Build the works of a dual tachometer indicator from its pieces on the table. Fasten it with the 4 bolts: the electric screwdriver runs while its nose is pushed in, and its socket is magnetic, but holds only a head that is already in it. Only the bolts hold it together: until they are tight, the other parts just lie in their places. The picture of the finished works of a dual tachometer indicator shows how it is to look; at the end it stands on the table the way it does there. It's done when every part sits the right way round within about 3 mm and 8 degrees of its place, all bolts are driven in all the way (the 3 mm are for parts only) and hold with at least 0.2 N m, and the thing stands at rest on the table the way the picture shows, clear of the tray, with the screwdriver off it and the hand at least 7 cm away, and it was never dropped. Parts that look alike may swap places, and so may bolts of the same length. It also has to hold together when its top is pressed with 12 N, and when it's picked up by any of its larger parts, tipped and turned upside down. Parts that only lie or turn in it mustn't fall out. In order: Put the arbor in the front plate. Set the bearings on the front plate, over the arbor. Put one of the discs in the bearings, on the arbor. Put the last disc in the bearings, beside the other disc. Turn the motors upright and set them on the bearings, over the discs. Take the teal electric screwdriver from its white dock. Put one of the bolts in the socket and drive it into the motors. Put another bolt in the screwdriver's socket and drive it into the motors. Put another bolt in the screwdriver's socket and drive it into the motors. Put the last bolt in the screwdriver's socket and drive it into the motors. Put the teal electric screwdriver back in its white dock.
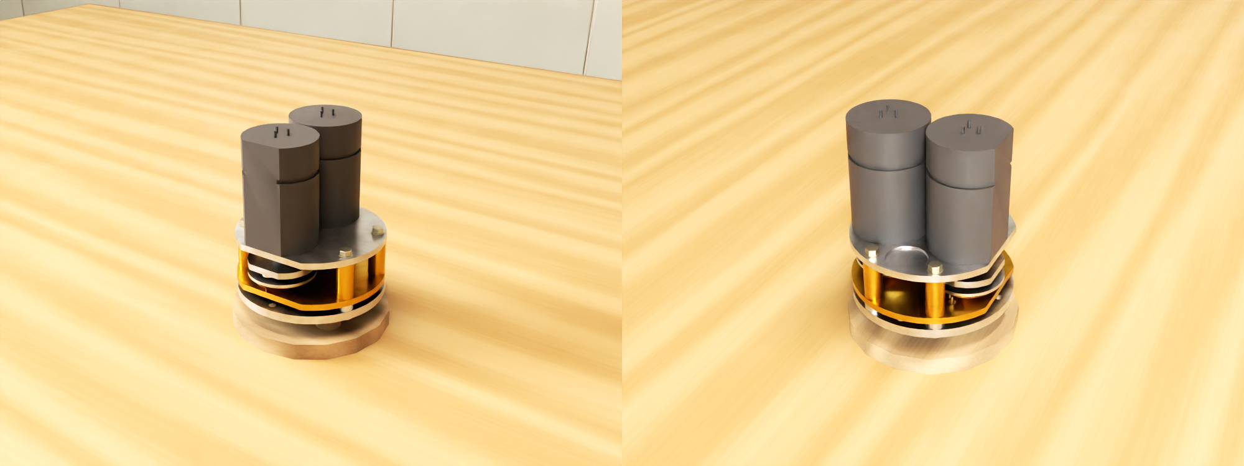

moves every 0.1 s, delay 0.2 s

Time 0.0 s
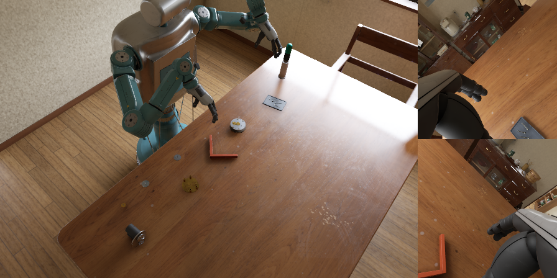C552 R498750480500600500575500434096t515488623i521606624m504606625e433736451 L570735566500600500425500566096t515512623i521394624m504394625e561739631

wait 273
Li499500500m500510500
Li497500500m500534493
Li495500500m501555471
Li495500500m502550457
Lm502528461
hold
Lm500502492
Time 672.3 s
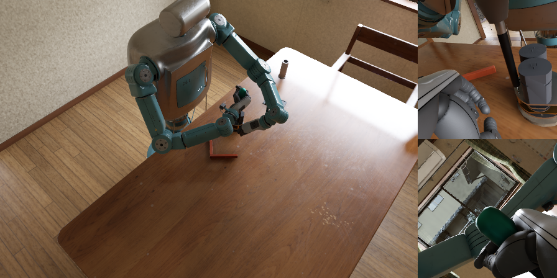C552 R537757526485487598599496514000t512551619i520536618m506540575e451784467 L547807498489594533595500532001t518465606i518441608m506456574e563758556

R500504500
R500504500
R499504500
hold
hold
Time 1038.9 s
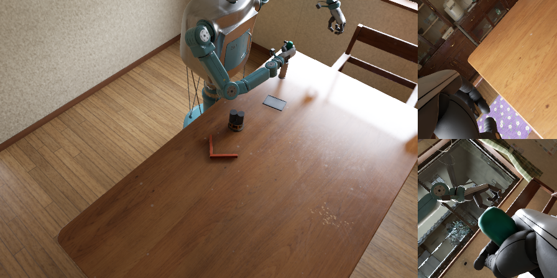C552 R613771634502491600600495497000t510553617i520533616m506541575e526784549 L681767650500600501436500577002t517465606i518441608m506457574e617715721

Re500500502
Re500500501
Re500500500
Re501499499
Re501499498
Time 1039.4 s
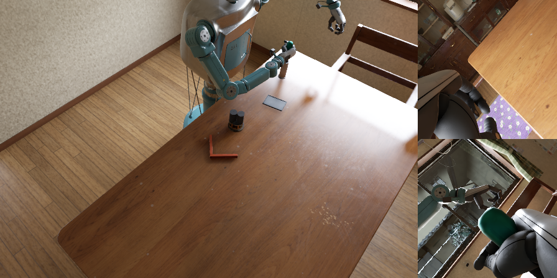C552 R613770634502489599600495497000t510553617i520533616m506541575e526785551 L681767650500600501436500577002t517465606i518441608m506457574e617715721

Re501499498
Re501499498
Re501498498
hold
hold
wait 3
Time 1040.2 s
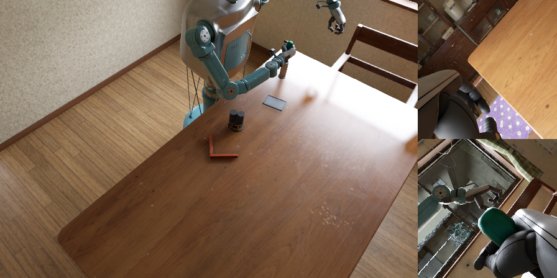C552 R613770634502489599600495497000t510553617i520533616m506541575e526785551 L681767650500600501436500577002t517465606i518441608m506457574e617715721

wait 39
R500500499
R500500498
R500501498
R500501499
R500502500
R500502500e500500500
R499503501
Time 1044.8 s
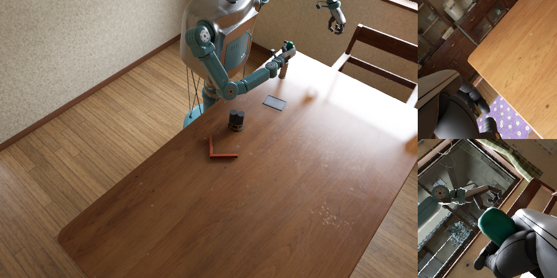C552 R613770633502489599600495497000t510553617i520533616m506541575e525785551 L681767650500600501436500577002t517465606i518441608m506457574e617715721

hold
R500503500
R501503500
R501503500
Re500500501
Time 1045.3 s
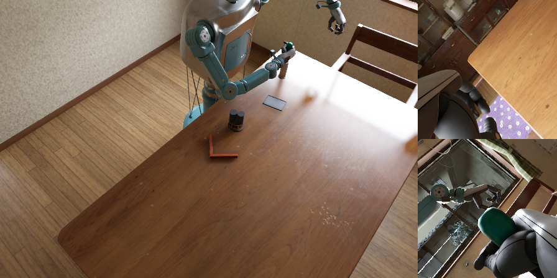C552 R612772633502489599600495497000t510553617i520533616m506541575e524786552 L681767650500600501436500577002t517465606i518441608m506457574e617715721

R500502500e500501501
hold
hold
hold
hold
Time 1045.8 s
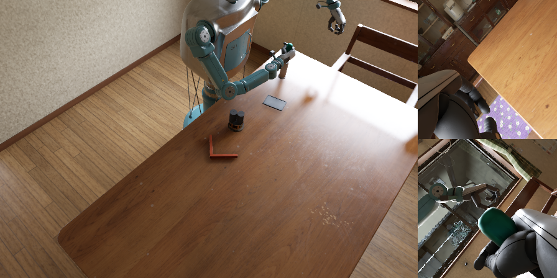C552 R612773633502489599600496497000t510553617i520533616m506541575e524786552 L681767650500600501436500577002t517465606i518441608m506457574e617715721

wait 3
Rt508517492i502491494m500500496
Rt507508498i500503502m500500501
Rt503486507i498526511m499506522
Rt502460509i500556511m498528543
Rt504444506i501562508m498551547
R500500501501500500500t505449502i504550503m498559532
R500501500501500500500t504469496i505520497m502541509
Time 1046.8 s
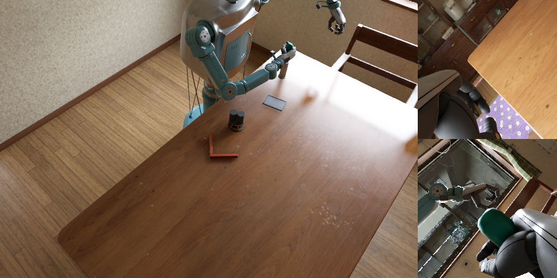C552 R612773633502489599600495497013t510531626i518567628m505552607e524786552 L681767650500600501436500577002t517465606i518441608m506457574e617715721

Rt502485496i504512497m503521500
hold
hold
Rm500501500
R500500499t500504502i500497501m500497500
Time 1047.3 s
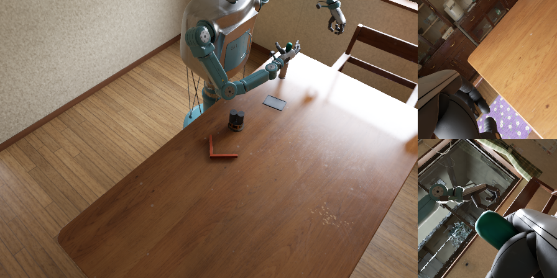C552 R612773633502488599600495497096t515488623i524606624m507606625e524786553 L681767650500600501436500577002t517465606i518441608m506457574e617715721

R500500495t500504502i500496501m500496500
R500501490e498498493
R500502481
R500502474
R500503467
R499503464
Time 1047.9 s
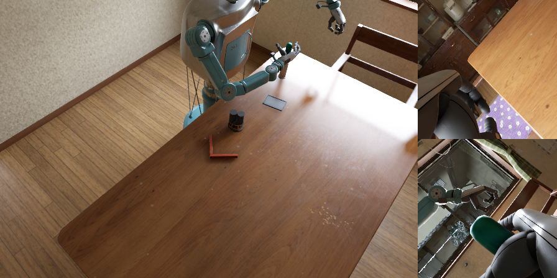C552 R613773627502489599600495497093t515492624i524598627m507602625e522786549 L681767650500600501436500577002t517465606i518441608m506457574e617715721

R499503465
R498502470
R499501478
R500501486
R500500494
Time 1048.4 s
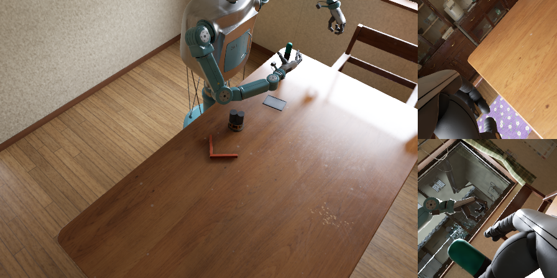C552 R612775610502489599600495497093t515492624i524598627m507602625e518786543 L681767650500600501436500577002t517465606i518441608m506457574e617715721

hold
hold
hold
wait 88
Re503495491
Re505490484
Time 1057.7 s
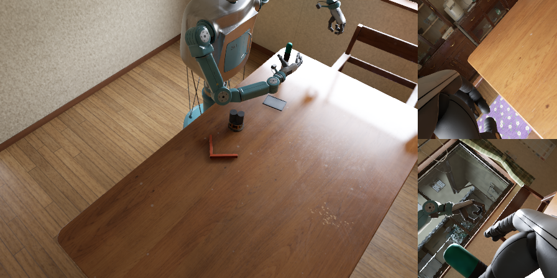C552 R612775608502488599600495497093t515492624i524598627m507602625e518785542 L681767650500600501436500577002t517465606i518441608m506457574e617715721

Re506487482
Re507487484
Re507487485
Re507487487
Re507488489
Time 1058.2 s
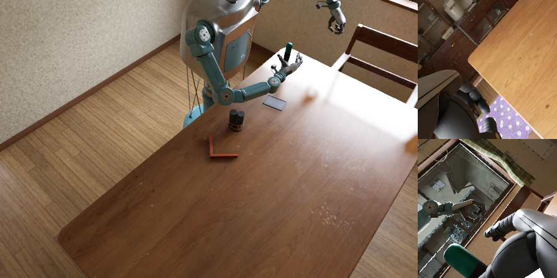C552 R612775608502488599600495497093t515492624i524598627m507602625e521780534 L681767650500600501436500577002t517465606i518441608m506457574e617715721

hold
hold
hold
R500500500
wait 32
R500499500 L500498500
R500493500e495501510 L500492500e499492501
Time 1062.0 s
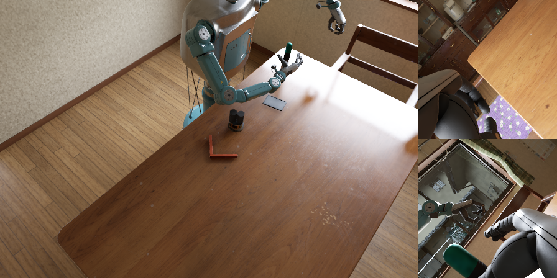C552 R612775608502489599600495497093t515492624i524598627m507602625e522776532 L681767650500600501436500577002t517465606i518441608m506457574e617715721

R500484501e491499519 L499484501e499484501
R499476501499500499500e489492525 L499476501e499478501
R499472500e490486527 L499472501e499476501
R500470500500500500500e491480529 L501469500e500475501
R500469500e492475530 L501468499e500475501
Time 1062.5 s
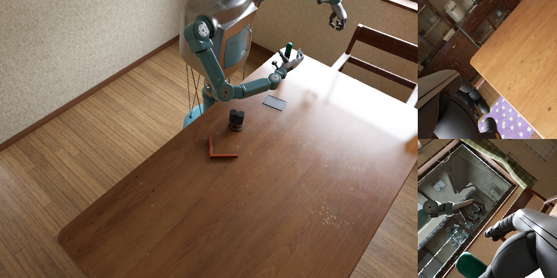C552 R612765608502489599600494498093t515492624i524598627m507602625e518774540 L681758651500600501436500577002t517465606i518441608m506457574e616707721

R500470500e493472530 L500470499e500477501
R500473500e494470530 L500474500e500480501
R500480500e495472529 L501480500e501485501
R500487499e496478526 L501488499
Re497487521
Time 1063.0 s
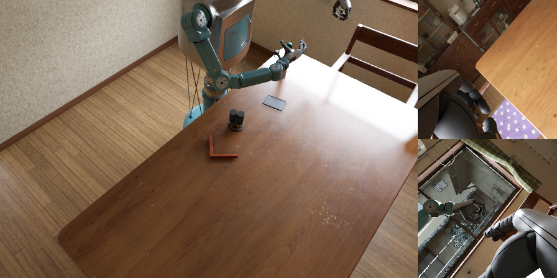C552 R612751608502489599600495498093t515492624i524598627m507602625e516766552 L681743651500600501436500577002t517465606i518441608m506457574e616696721

R500500500
hold
R501500500500500501500
hold
hold
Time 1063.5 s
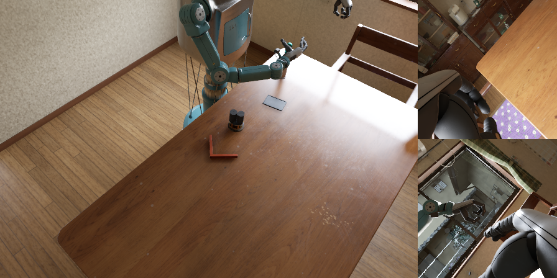C552 R612750608502489599600495498093t515492624i524598627m507602625e515763558 L681743650500600501436500577002t517465606i518441608m506457574e617694721

hold
hold
hold
hold
hold
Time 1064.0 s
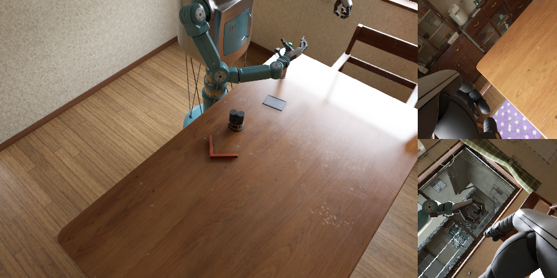C552 R612750608502489599600495498093t515492624i524598627m507602625e516763558 L681742650500600501436500577002t517465606i518441608m506457574e617694721

hold
hold
hold
hold
hold
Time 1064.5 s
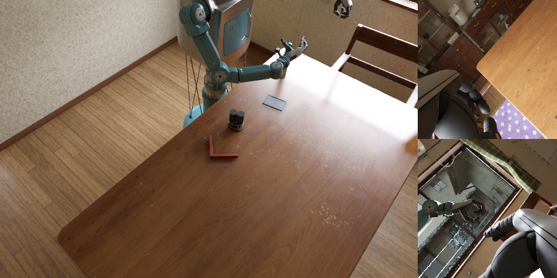C552 R612750608502489599600495498093t515492624i524598627m507602625e515763558 L681742650500600501436500577002t517465606i518441608m506457574e617694721

done
